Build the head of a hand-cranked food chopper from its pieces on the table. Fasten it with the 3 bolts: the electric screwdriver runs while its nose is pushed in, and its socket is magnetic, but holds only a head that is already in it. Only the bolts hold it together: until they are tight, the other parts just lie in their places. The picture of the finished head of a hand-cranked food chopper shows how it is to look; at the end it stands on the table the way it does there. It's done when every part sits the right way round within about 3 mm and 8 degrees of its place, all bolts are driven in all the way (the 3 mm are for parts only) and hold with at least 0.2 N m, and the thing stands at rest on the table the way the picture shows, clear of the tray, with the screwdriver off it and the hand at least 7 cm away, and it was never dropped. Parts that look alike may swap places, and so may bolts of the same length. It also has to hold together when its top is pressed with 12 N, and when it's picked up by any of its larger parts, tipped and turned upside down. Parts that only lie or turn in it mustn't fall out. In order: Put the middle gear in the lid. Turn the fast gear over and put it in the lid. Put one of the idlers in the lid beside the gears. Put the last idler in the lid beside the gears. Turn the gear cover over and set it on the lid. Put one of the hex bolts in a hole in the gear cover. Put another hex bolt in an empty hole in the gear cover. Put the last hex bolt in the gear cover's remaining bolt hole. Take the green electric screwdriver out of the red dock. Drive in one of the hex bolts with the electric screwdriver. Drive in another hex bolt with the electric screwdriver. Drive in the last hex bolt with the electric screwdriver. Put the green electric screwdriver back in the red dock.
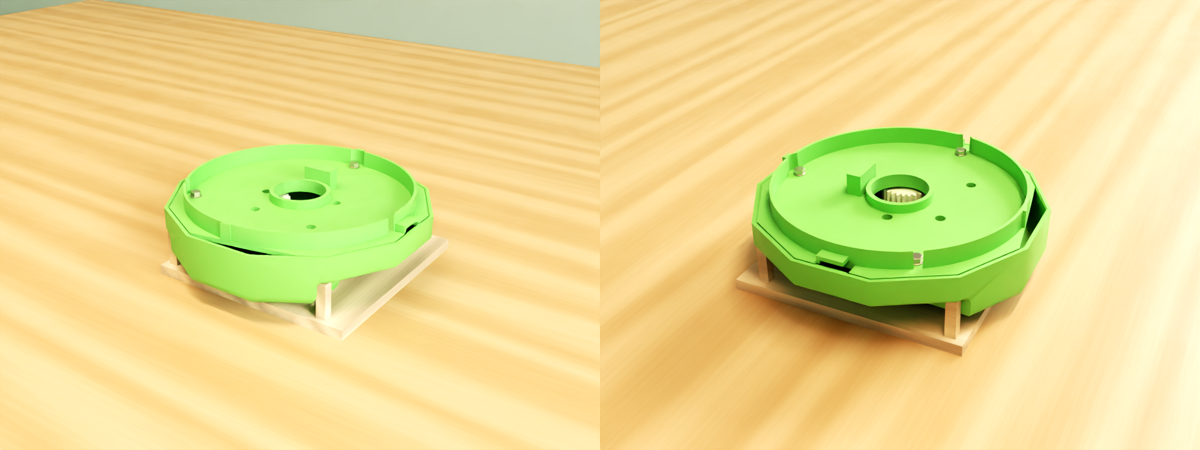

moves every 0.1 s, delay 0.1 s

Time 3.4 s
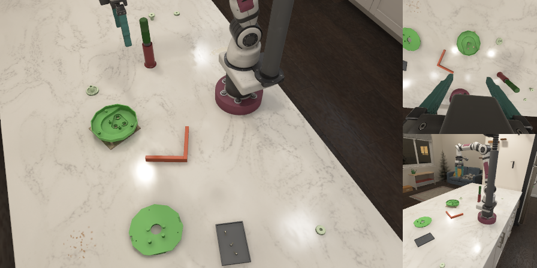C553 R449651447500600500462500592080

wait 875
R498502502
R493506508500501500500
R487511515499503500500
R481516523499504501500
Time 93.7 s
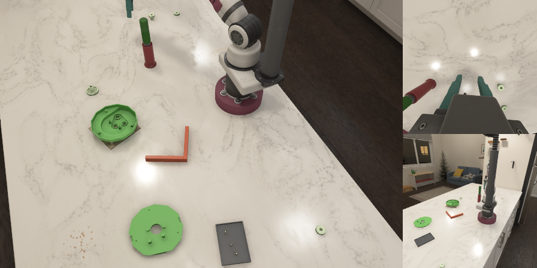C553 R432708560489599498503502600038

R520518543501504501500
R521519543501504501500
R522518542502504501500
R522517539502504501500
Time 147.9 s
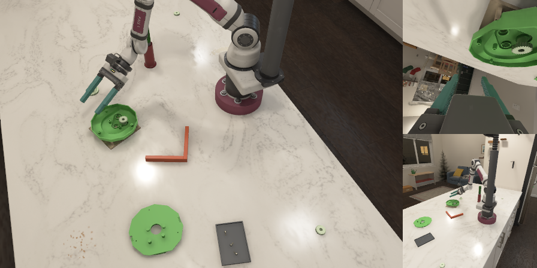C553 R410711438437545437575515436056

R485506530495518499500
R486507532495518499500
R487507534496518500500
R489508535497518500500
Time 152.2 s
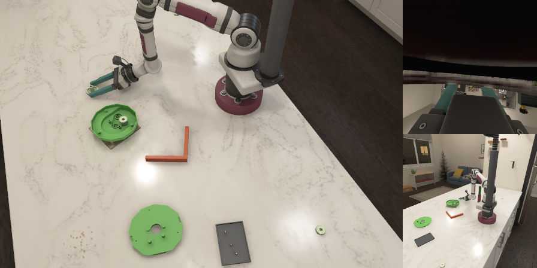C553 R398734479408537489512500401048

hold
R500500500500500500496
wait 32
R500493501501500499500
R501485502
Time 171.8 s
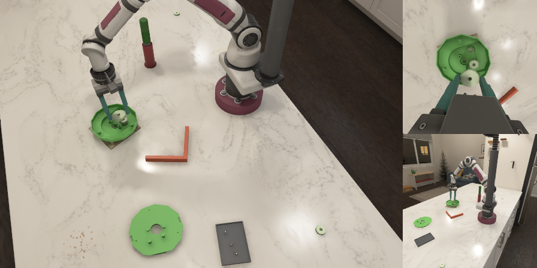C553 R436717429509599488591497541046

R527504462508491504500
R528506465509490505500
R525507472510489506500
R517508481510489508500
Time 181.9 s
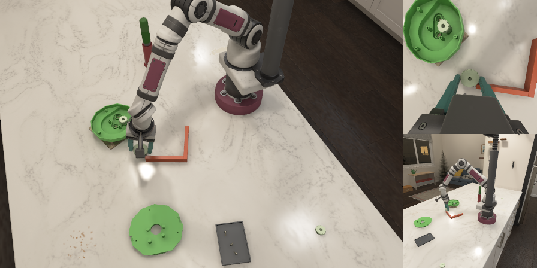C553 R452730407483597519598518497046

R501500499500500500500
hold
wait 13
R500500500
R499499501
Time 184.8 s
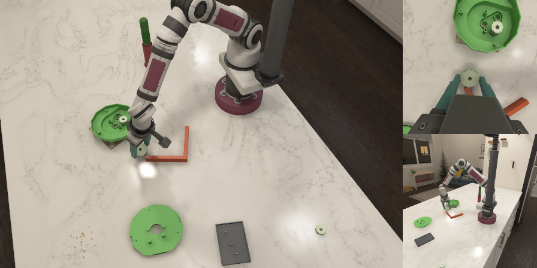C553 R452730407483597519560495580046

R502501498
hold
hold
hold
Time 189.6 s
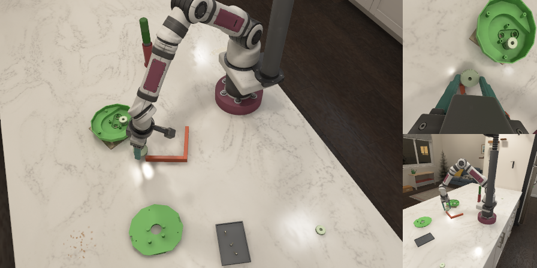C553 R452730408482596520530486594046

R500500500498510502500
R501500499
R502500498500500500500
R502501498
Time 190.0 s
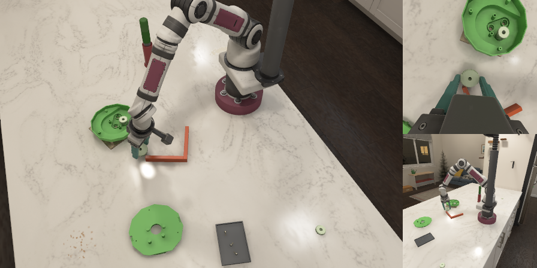C553 R452730407482596520549491587046

hold
hold
hold
hold
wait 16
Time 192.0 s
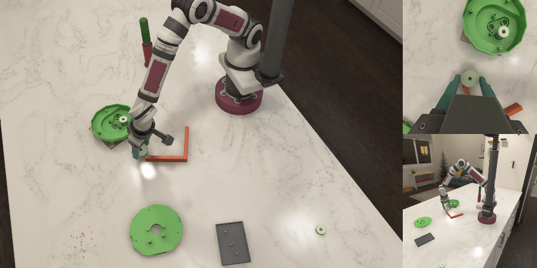C553 R452730407482596520549491587046

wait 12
R500500501
R497499503
R495494505500498499500
R495488506501495499500
R495485507501491497500
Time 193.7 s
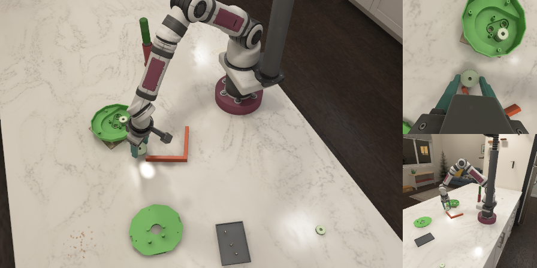C553 R451729408483597520548491587046

R494486509502486495500
R494488509502484495500
R494489510502483495500
R494490510501483495500
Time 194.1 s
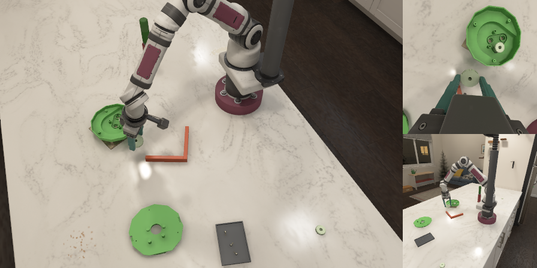C553 R449723412485597518530487594046

R494491510501483496500
R494492509502483496500
R494492509502483495500
R494493509501483495500
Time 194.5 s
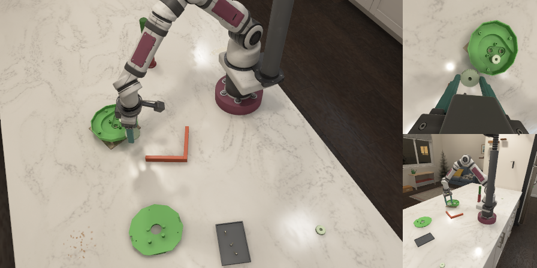C553 R446719416488598516503484599046

R494494509500483496500
R493494510501483496500
R494494510501483496500
R494495509500483496500
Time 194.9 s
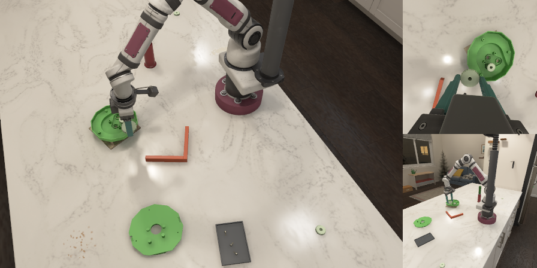C553 R444716420491599514477484596046

R494495509500483496500
R494496510501483496500
R494497510501483496500
R494497509500483496500
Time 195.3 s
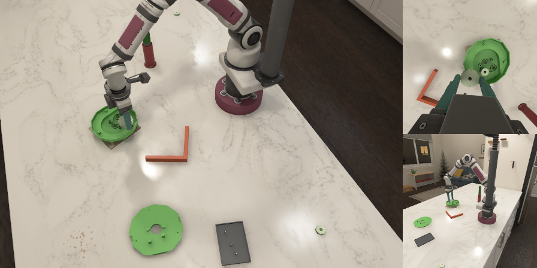C553 R441714425494599512452487586046

R494497509499483496500
R494498510499483497500
R494499510500483497500
R494499509500483497500
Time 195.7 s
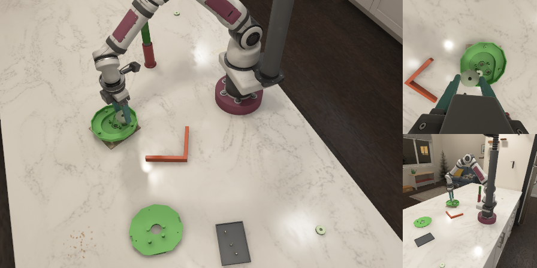C553 R439713429497600509430491571046

R493500509499482497500
R494500509499482496500
R494500509499483497500
R493501510499483497500
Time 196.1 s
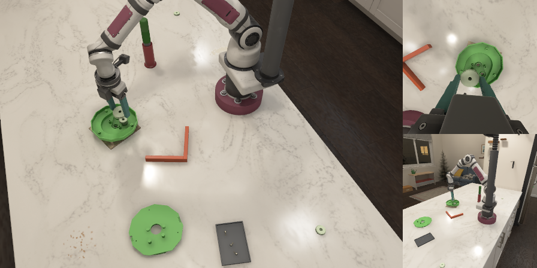C553 R436713433501600508413497550046

R494502510499483497500
R494502509498483497500
R494503509498483497500
R494503509498483498500
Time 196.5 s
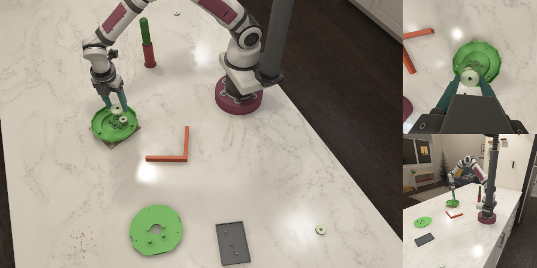C553 R433714437504600506403502526046

R494504510498483498500
R494505510498483498500
R494506509498483498500
R494510509498483498500
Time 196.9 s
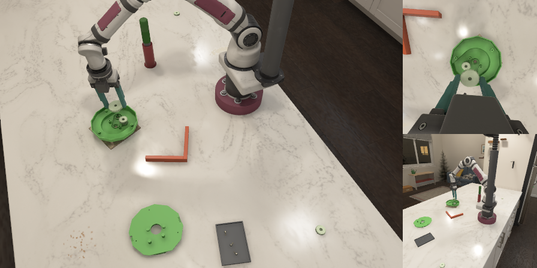C553 R431715442507600503400507500046

R494514509498484498500
R496517506498490499500
R498517502499496500500
R500511500
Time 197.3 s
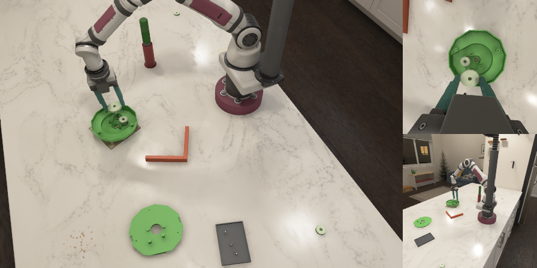C553 R429721445510600502403510478046

hold
hold
R500500500
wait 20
R500502500
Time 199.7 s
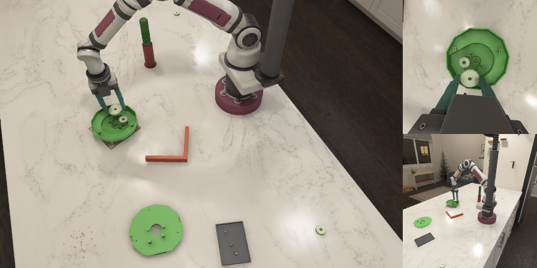C553 R429724445509600502403509477046

R500505500
R499505500
R499504500
hold
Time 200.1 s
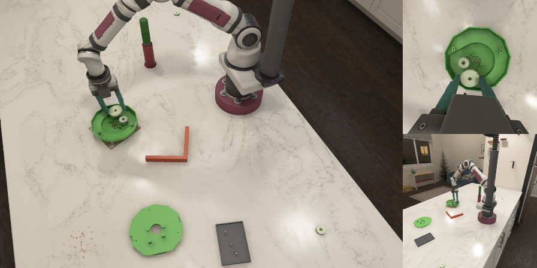C553 R428726445509600502403510477046

R500501500
R500501500
R500502500
hold
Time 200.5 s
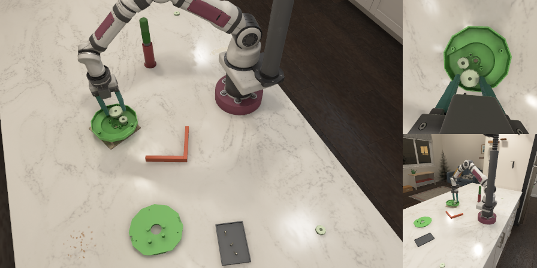C553 R428727445509600502403509477046

hold
R499501500
hold
R499501500
R499501499
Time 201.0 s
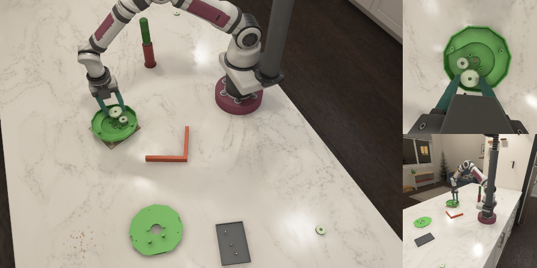C553 R428727445509600502403509477046

R499502499
R500502500499499502500
R501502500499499504500
R501502500499500505500
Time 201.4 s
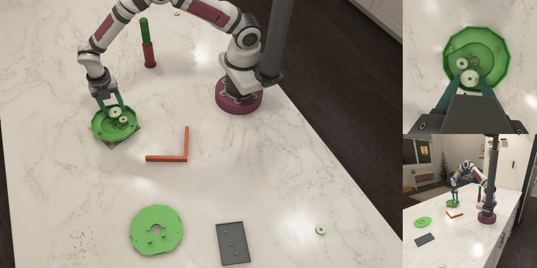C553 R428727445508600501403508477046

R501503501499500504500
R502503501499500504500
R502503501499500503500
hold
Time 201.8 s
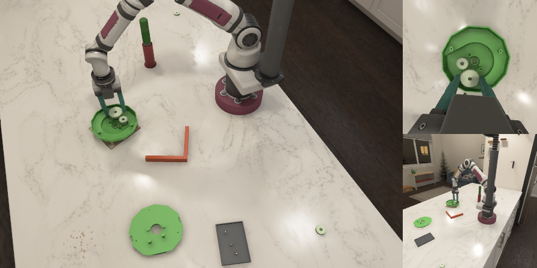C553 R428727445500600500403500476046

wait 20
R501502500
R501499500
R501497500500500498500
R501497500501500493500
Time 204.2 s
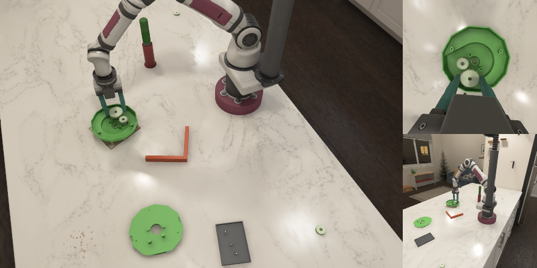C553 R428727445499600499403499476046

R500499500502500490500
hold
R500500500501500498500
hold
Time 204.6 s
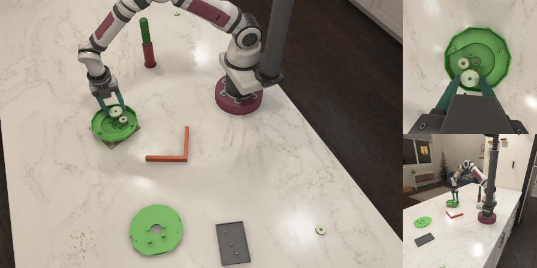C553 R428727445510600501403509476046

hold
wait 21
R500501500
R500503500
R500504500
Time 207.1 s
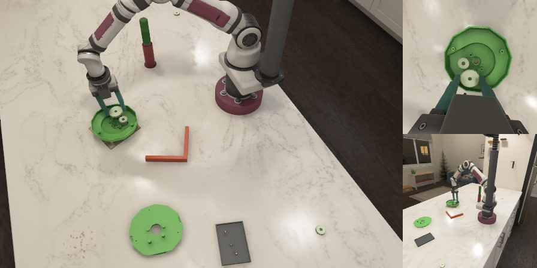C553 R428727445510599502403510476046

R500503500
R500503500
hold
R499503500
R499502500
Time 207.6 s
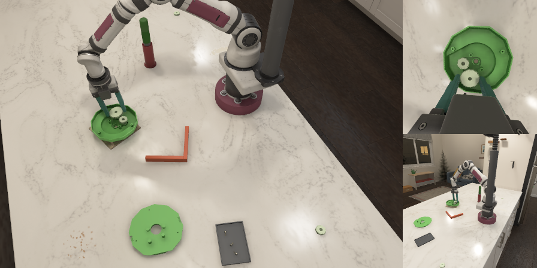C553 R428728445510599501403510476046

R498502500
hold
hold
R499502500500500501500
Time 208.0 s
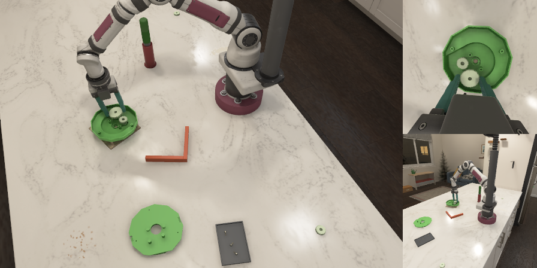C553 R428728445510599502403511476046

R500501500499500503500
R500501500499500504500
R501502500499500504500
R501503500499500504500
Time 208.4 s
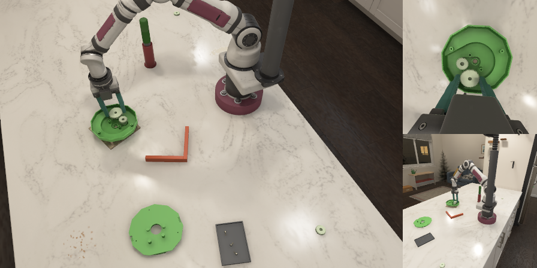C553 R428728445506600501403506476046

R501503500499500504500
R501503500499500503500
R501502500499500502500
hold
